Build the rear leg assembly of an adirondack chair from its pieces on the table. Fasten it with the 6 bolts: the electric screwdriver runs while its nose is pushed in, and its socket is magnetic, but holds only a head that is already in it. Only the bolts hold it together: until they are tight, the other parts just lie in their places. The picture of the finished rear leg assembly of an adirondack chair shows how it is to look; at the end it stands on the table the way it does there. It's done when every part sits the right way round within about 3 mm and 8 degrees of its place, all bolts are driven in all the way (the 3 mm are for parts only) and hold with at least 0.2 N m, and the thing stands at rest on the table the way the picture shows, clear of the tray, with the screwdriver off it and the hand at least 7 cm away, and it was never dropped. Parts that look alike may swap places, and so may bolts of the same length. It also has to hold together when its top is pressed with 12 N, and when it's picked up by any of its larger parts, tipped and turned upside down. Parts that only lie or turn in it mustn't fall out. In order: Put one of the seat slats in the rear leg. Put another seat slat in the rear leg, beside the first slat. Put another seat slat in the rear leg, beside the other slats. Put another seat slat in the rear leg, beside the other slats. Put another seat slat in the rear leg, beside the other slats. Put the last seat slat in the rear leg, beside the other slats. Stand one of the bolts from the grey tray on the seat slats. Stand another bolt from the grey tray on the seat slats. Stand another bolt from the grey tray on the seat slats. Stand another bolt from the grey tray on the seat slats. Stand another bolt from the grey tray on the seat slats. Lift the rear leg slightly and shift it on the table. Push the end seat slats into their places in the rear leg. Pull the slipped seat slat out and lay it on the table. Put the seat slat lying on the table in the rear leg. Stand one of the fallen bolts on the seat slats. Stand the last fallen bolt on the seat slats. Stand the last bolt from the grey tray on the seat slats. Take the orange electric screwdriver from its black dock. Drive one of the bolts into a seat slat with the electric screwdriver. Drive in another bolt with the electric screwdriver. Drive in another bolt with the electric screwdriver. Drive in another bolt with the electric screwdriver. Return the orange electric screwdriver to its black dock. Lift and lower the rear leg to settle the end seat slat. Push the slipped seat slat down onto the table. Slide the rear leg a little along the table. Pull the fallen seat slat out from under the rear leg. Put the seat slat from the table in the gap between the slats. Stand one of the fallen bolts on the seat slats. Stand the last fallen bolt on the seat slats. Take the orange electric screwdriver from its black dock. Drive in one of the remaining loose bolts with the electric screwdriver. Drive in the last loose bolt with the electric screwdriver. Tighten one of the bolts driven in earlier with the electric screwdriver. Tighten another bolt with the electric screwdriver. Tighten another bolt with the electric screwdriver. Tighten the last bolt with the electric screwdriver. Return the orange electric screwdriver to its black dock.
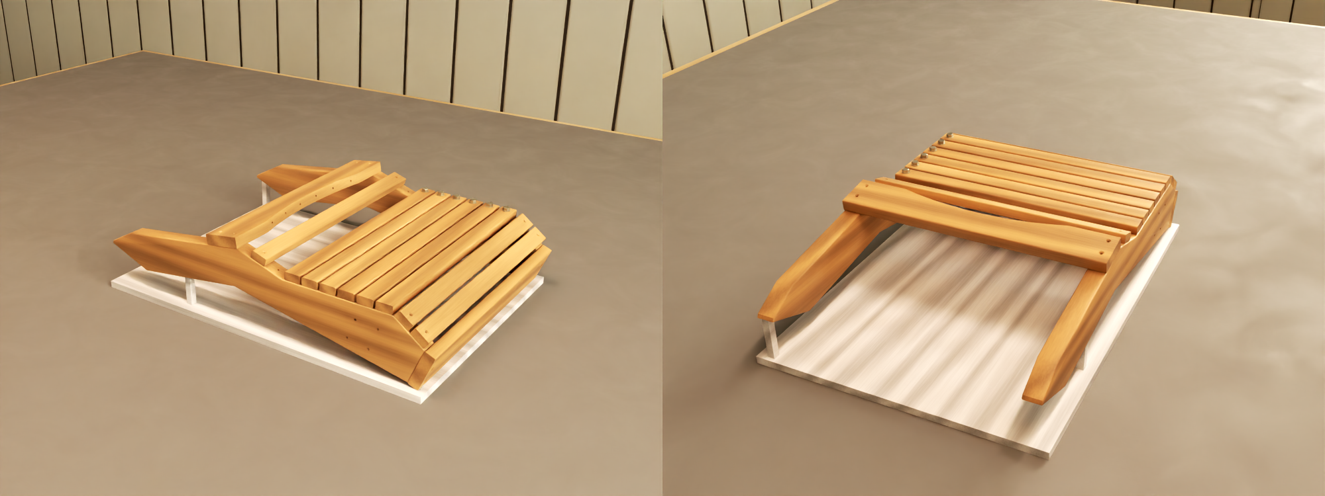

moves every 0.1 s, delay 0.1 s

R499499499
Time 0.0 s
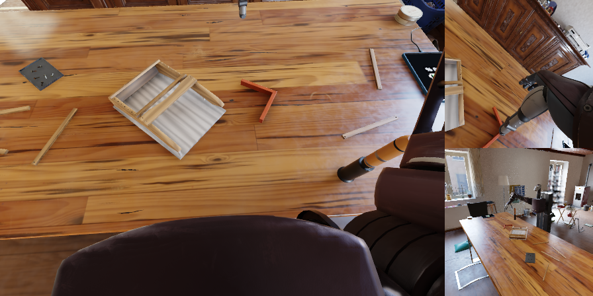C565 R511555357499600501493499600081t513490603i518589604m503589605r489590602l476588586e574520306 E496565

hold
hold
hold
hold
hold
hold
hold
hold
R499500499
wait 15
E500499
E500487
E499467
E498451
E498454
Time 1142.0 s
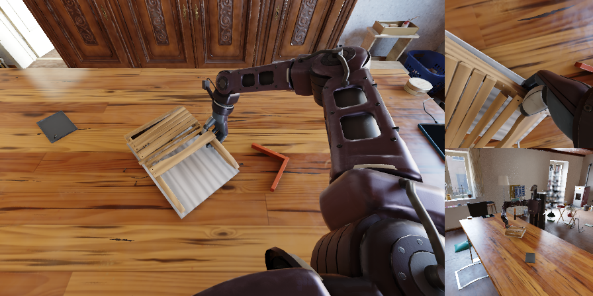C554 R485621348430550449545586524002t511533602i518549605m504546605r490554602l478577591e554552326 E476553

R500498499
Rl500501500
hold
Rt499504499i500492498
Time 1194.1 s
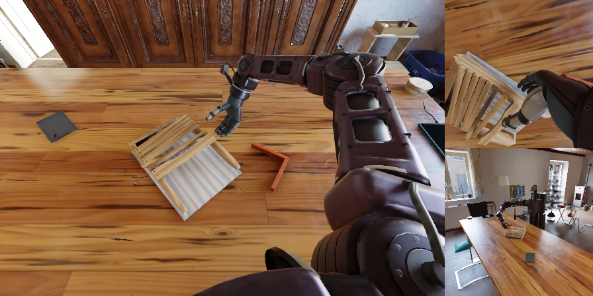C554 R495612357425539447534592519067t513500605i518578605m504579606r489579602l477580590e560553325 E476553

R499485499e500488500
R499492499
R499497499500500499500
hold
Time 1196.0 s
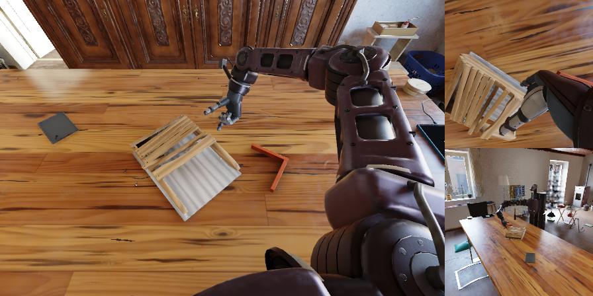C554 R495609357426541447537591519060t513490603i513587604m505536564r492534558l482532551e560550325 E476553

hold
R497498497501499499500t500505501
R491498494503498498500t500506501i500498500m500500499r500500499
R484497490506496496500t500511502i500494501m500500498r500500498l500500498
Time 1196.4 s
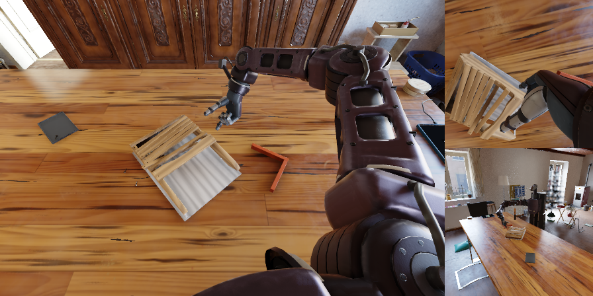C554 R495609357426542447537591520052t513494604i513581606m505536563r492534556l482533550e560550325 E476553

R478497486508494494500t500516502i500488501m500500497r500500497
R473496484510492492500t500497499i500507498m500500501r500500501l500500501
R469496483511491491500r500500501l500500501
R467496483511491492500m500500502
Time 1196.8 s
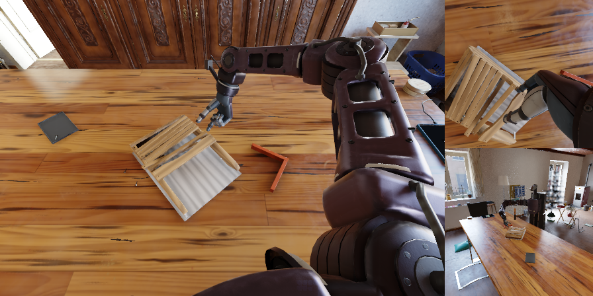C554 R487608352434552446542585531035t513506606i513569608m505536561r492534554l482533549e556547326 E476553

R466496481511492492500e471482503
R466497480512491492500
R466496479513491492500
R467496480513491493500
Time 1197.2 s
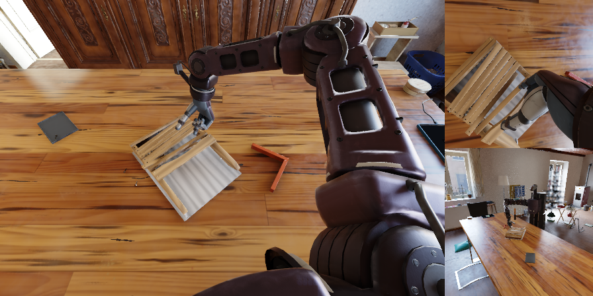C554 R475607346447567448546574549051t513495604i513580606m505536563r492534555l482533550e545540327 E476553

R467496481513491493500
R467496481513491494500
R468497481513491494500e462485493
R469497480513492495500
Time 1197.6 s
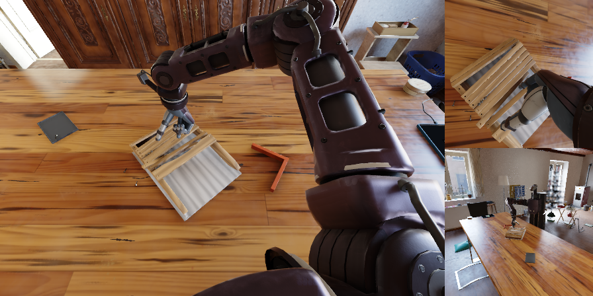C554 R462606338460580455545560566051t513495604i513580606m505536563r492534555l482533550e531534326 E476553

R469497479513492495500
R468497479513491495500e463494490
R467497480514491496500e464499490
R467498480514491497500
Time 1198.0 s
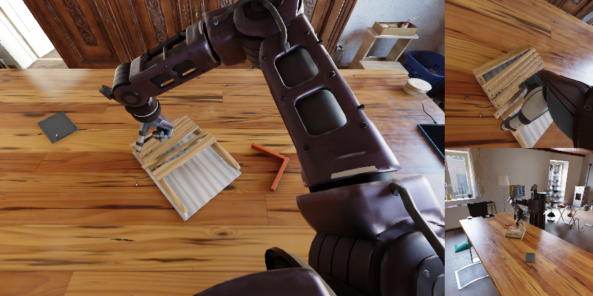C554 R451606331470589466540544580051t513495604i513580606m505536563r492534555l482533550e517530323 E476553

R468498480514491497500
R470500482513492497500
R474504485510494498500e471507487
R479510489507496499500e479516493
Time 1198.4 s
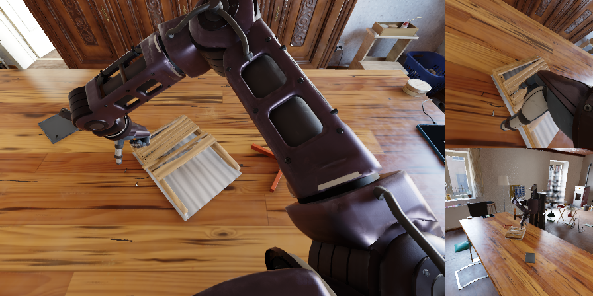C554 R439606325478595480531526591051t513495604i513580606m505536563r492534555l482533550e503530317 E476553

R486515494504497499500e488524499
R491518498e493526502
R495516500
R497512500e498517502
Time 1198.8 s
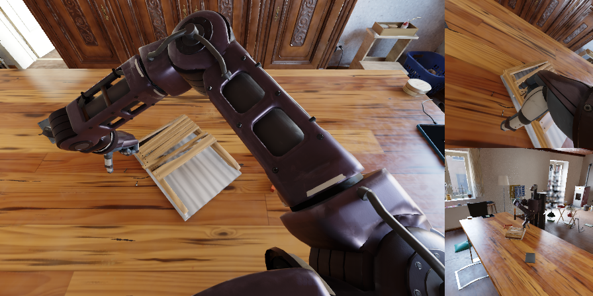C554 R433611322481597485528520594051t513495604i513580606m505536563r492534555l482533550e497537316 E476553

R498507499
Re502511503
hold
hold
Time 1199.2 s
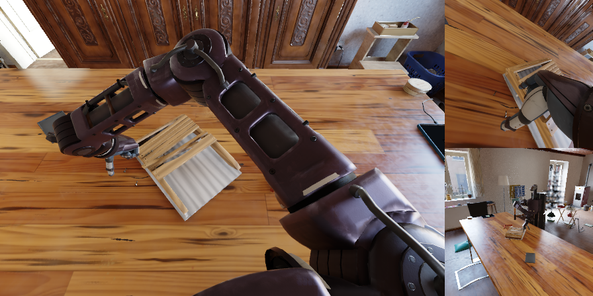C554 R432614322480597485528520594051t513495604i513580606m505536563r492534555l482533550e496542316 E476553

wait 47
R500500499
R500501500
R501503500e502507502
R502505499501500500500
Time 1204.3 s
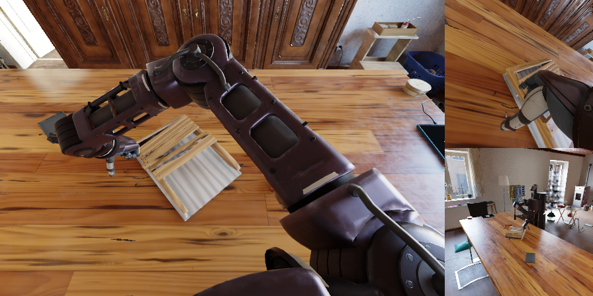C554 R432615322480597485528520594051t513495604i513580606m505536563r492534555l482533550e497543317 E476553

R503508499
R503508499
R502507499
R501505499
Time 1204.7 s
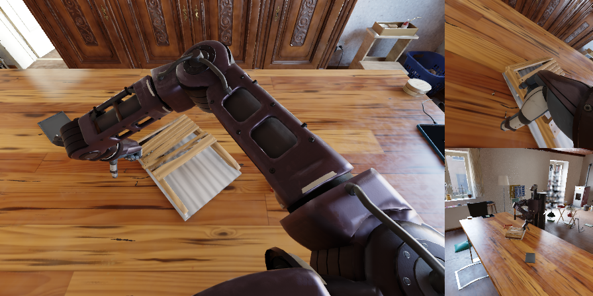C554 R433618323480597486528519594051t513495604i513580606m505536563r492534555l482533550e497546317 E476553

hold
R500501499
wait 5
R501499500
hold
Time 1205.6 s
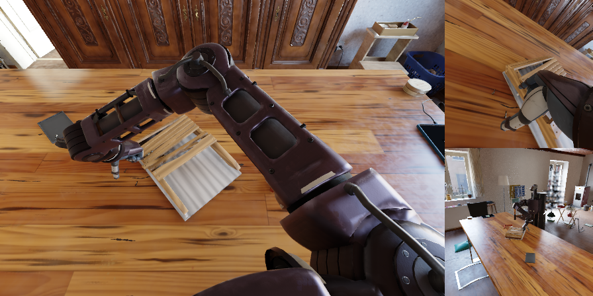C554 R433619323480597486528519594051t513495604i513580606m505536563r492534555l482533550e497547318 E476553

R502500501
hold
hold
Re499495499
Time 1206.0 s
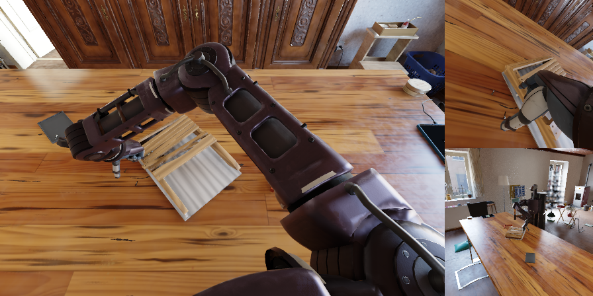C554 R434619323480597486528519594051t513495604i513580606m505536563r492534555l482533550e498547318 E476553

R501499499
R501499500
R502500500
hold
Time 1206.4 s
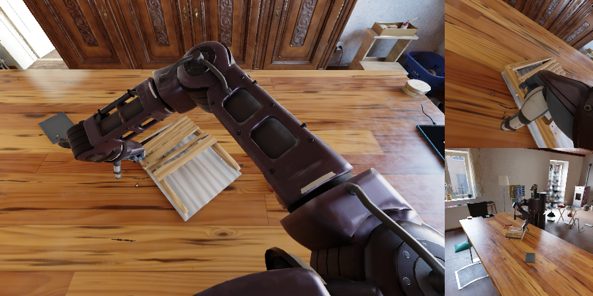C554 R434620323480597486528519594051t513495604i513580606m505536563r492534555l482533550e498546318 E476553

R501500500e500496499
R501500500i499506498
R500499499i499507497
Ri499508497e501503501
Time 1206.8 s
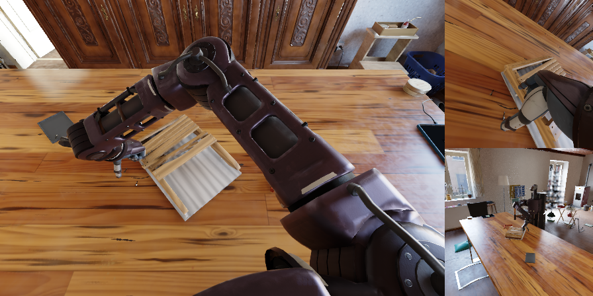C554 R434619324480597486528519594050t513495604i514579607m505536563r492534555l482533550e498544318 E476553

Ri499508496
Ri499508496
Ri499509495
Ri499510496
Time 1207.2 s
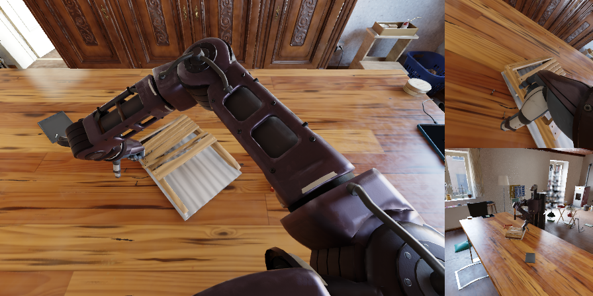C554 R434619323480597486527519594051t513495604i513580605m505536563r492534555l482533550e498545318 E476553

Ri499509498
hold
Ri498508499
R500501501
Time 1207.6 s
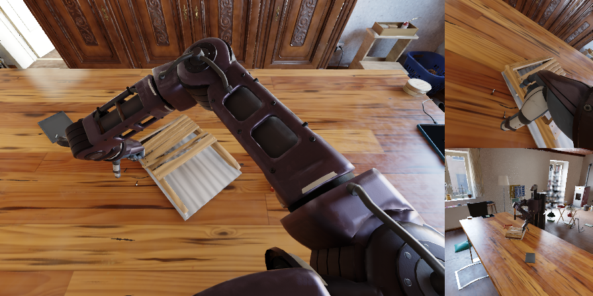C554 R434619323480597486527519594052t513495604i513583604m505536563r492534555l482533550e498545318 E476553

R499501502i498508498
R498501503
Ri499506498
R499501502i499505499
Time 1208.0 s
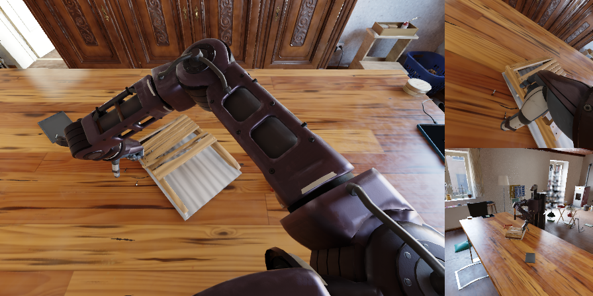C554 R433619324480597486527519594053t513495604i512584605m505536563r492534555l482533550e497545318 E476553

R499501502
R499501502i500505499
R499500502i500504499
R499500502i500503499
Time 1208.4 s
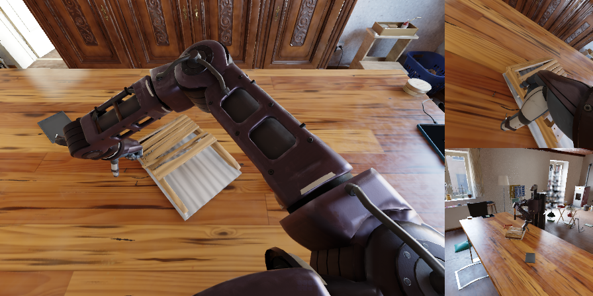C554 R432619324480597486527519594053t513495604i512584605m505536563r492534555l482533550e497546317 E476553

R498500502
R499500502i499502499
R499500502
R499500501i500501499
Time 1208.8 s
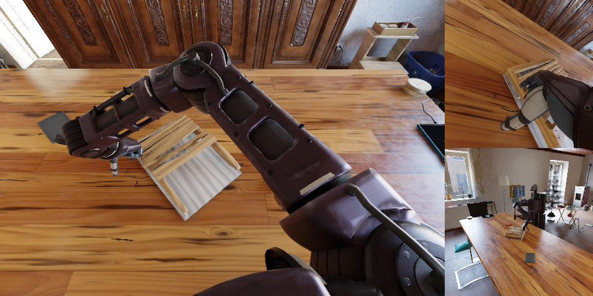C554 R432619325480597486528519594053t513495604i513584605m505536563r492534555l482533550e496546317 E476553

R498500501i500502499
R498500501
hold
Ri499502500
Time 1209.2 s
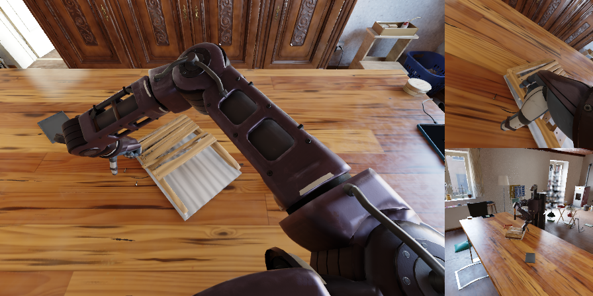C554 R431619326480597486528519594052t513495604i513583605m505536563r492534555l482533550e496546317 E476553

R500500500
hold
Ri499503499
hold
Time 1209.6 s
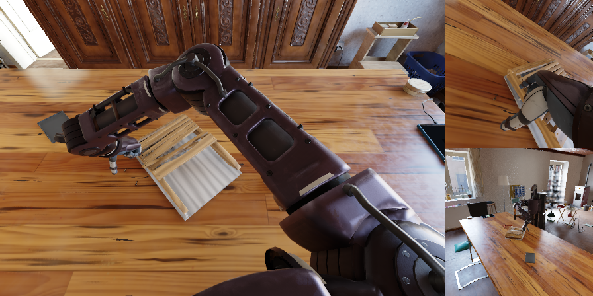C554 R431619326480597486528519594052t513495604i513582606m505536563r492534555l482533550e496547317 E476553

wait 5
Ri500504499
hold
hold
hold
Ri499503499
hold
hold
hold
Ri498504499
hold
hold
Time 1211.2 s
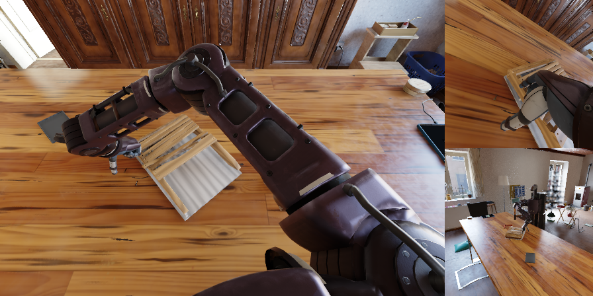C554 R431619326480597486527519594052t513495604i513583606m505536563r492534555l482533550e496547317 E476553

hold
Ri499504498
hold
hold
hold
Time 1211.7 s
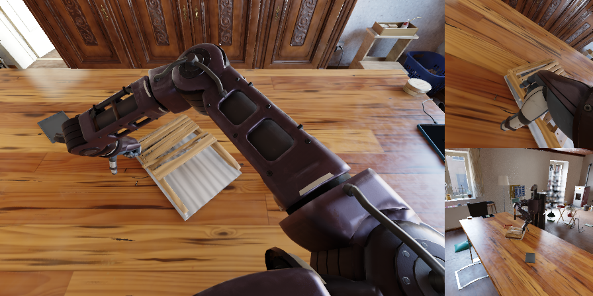C554 R431619326480597486527519594052t513495604i512583605m505536563r492534555l482533550e496547317 E476553

Ri499505499
hold
hold
hold
hold
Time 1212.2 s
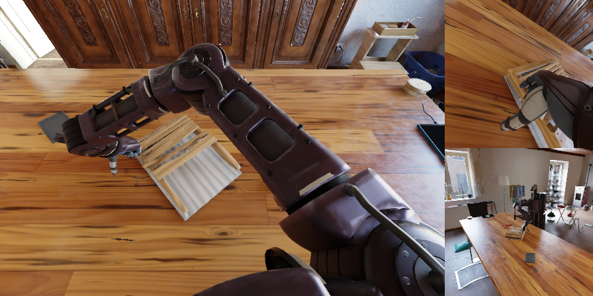C554 R431619326480597486527519594053t513495604i512583605m505536563r492534555l482533550e496547317 E476553

hold
Ri499505498
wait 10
R500500500
R499500501
Ri500505499
R499500501
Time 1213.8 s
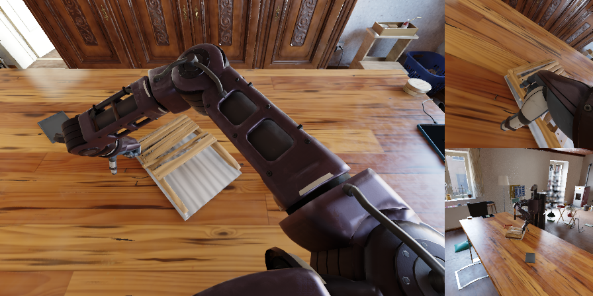C554 R430619326480597486527519594053t513495604i512583605m505536563r492534555l482533550e496547317 E476553

R499500501i500502499
R498500501i500501499
R498500501
R499500501i499501500
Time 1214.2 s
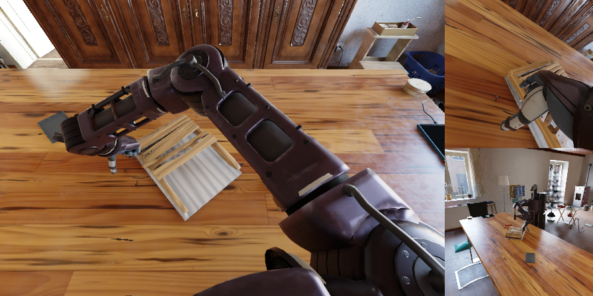C554 R430619327480597486528519594053t513495604i513584605m505536563r492534555l482533550e495547316 E476553

R499500501
R499500501
hold
hold
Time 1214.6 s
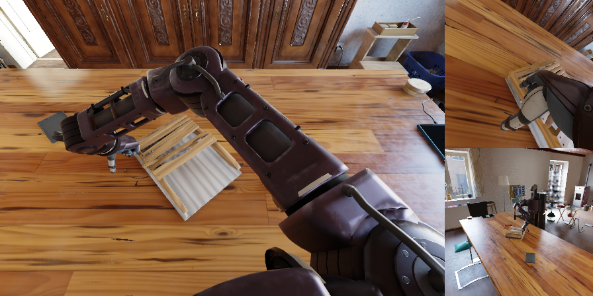C554 R429619327480597486528519594052t513495604i513583606m505536563r492534555l482533550e495547316 E476553

hold
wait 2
Re508525505
hold
hold
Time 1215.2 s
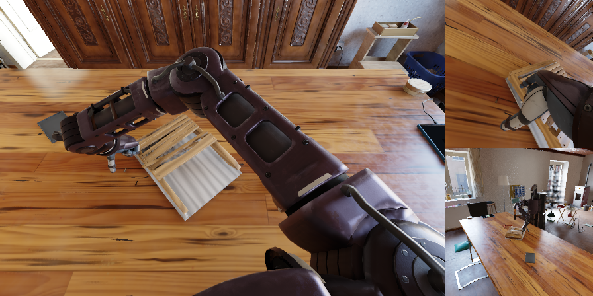C554 R429618327480597486527519594053t513495604i512584605m505536563r492534555l482533550e496549317 E476553

R500498500
hold
hold
hold
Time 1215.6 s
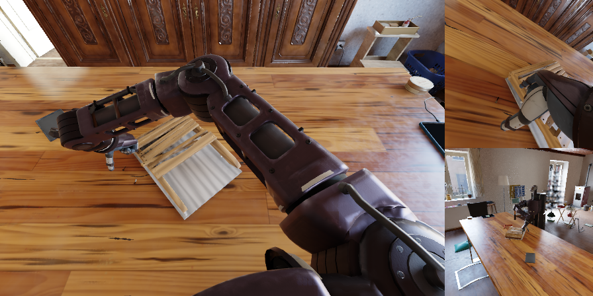C554 R429616327480597486528519594052t513495604i512583606m505536563r492534555l482533550e497551317 E476553

hold
Ri500502499
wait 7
Ri500502500
hold
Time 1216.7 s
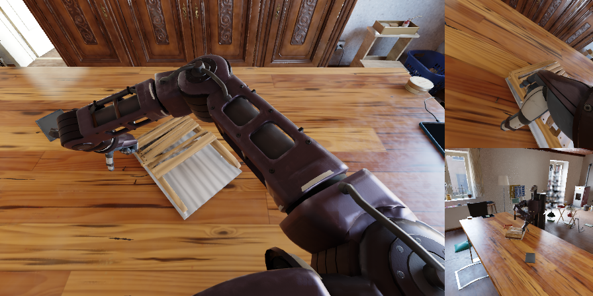C554 R429616327480597486528519594052t513495604i513583605m505536563r492534555l482533550e497551317 E476553

hold
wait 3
Ri499501499
hold
hold
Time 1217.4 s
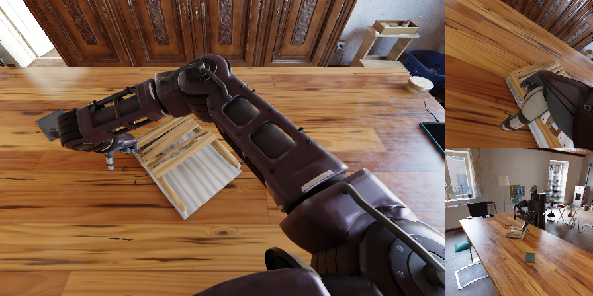C554 R429616327480597486528519594053t513495604i513584605m505536563r492534555l482533550e497551317 E476553

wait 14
Ri500502500
hold
R500500500
hold
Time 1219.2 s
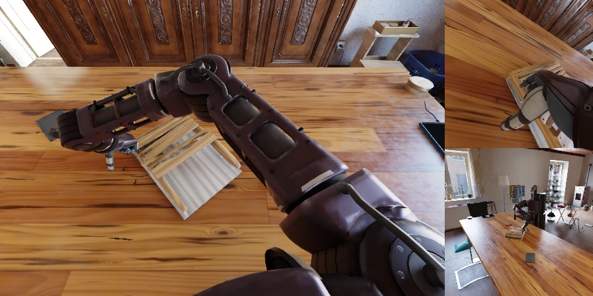C554 R429616327480597486528519594053t513495604i513584605m505536563r492534555l482533550e497551317 E476553

R499499500
Ri499502499
R500499500
R500500500
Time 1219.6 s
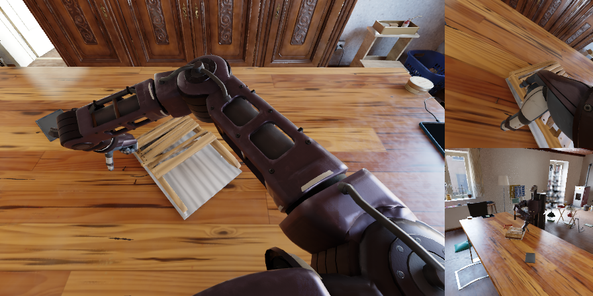C554 R429616327480597486528519594053t513495604i513584605m505536563r492534555l482533550e496551317 E476553

Ri500501500
hold
hold
hold
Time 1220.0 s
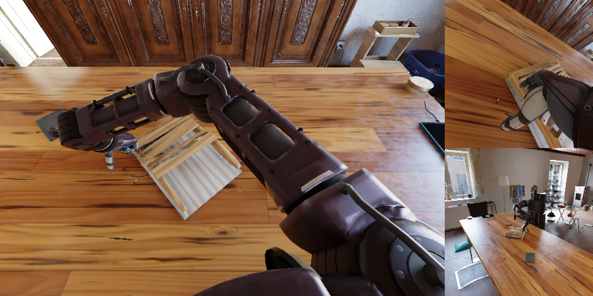C554 R429616328480597486528519594053t513495604i513584606m505536563r492534555l482533550e496551317 E476553

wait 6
Ri499500499
hold
hold
hold
Ri500502499
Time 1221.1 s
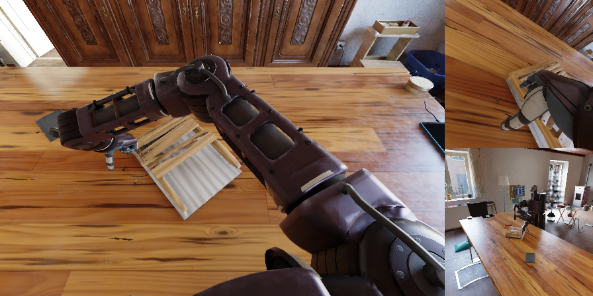C554 R429616328480597486528519594052t513495604i512583605m505536563r492534555l482533550e496551317 E476553

hold
hold
Ri500502500
hold
Ri500503500
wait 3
Ri499501500
hold
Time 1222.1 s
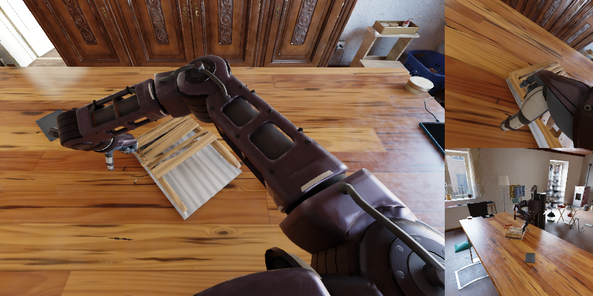C554 R429616328480597486528519594053t513495604i513584605m505536563r492534555l482533550e496551317 E476553

hold
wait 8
Ri500501499
hold
hold
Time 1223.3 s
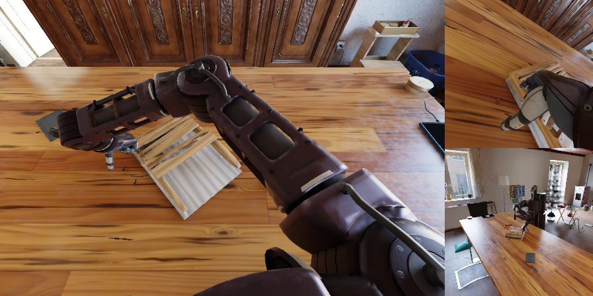C554 R429616328480597486528519594052t513495604i512583606m505536563r492534555l482533550e496551317 E476553

Ri500502499
hold
R499499498
R498499497
R498500497
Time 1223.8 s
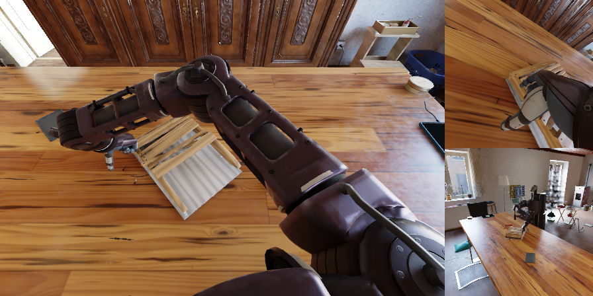C554 R429616327480597486528519594053t513495604i513584604m505536563r492534555l482533550e496551317 E476553

R498500497i500500501
R498500497i500499501
R498499497
R498497497
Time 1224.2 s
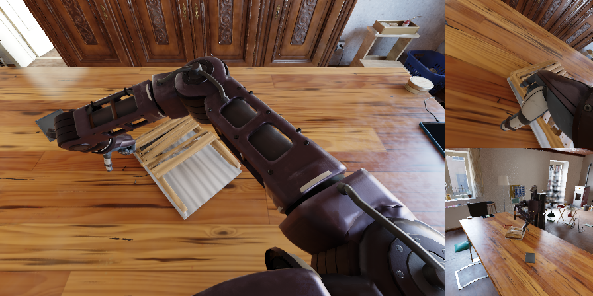C554 R428617327480597486528519594053t513495604i513585605m505536563r492534555l482533550e496551317 E476553

R499494498
R502491497e501491501
R506490497
R510490496e507483503
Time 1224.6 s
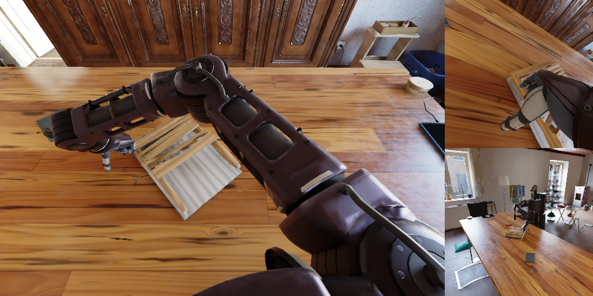C554 R428616326480597486528519594053t513495604i513584605m505536563r492534555l482533550e495552316 E476553

R512491495499500500500e508481503
R511490495e506480501
R508492496
R505496498e501490500
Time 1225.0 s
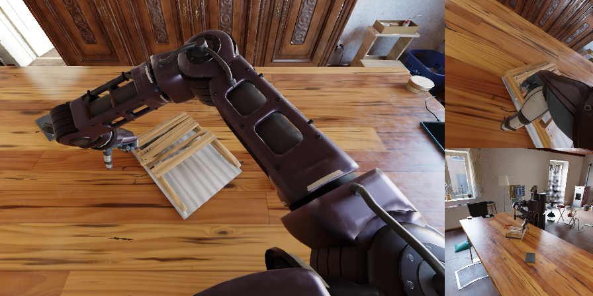C554 R432610325480597485527520594053t513495604i513584605m505536563r492534555l482533550e498542318 E476553

hold
hold
hold
hold
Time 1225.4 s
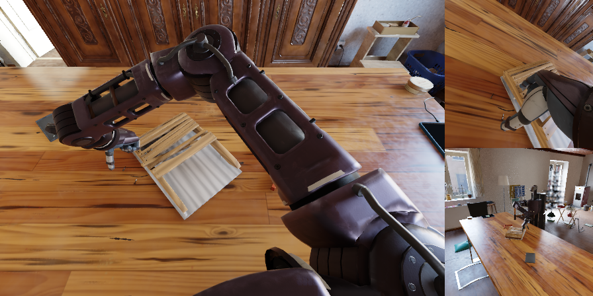C554 R433610325480597485528520594053t513495604i513584605m505536563r492534555l482533550e499541318 E476553

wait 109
R501500499
R503501501e500497500
R506503503e502493500
R509504506500501500500
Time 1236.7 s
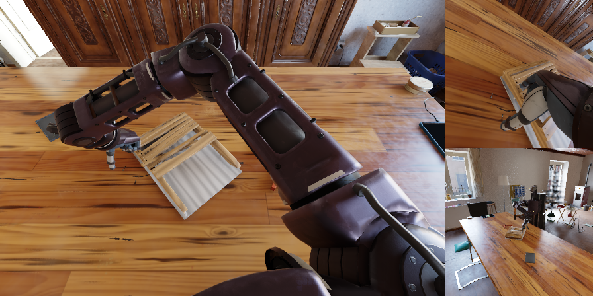C554 R434611325480597485528520594053t513495604i513584605m505536563r492534555l482533550e499540318 E476553

R509506506
R508507505
R504508503e501502501
R502509501
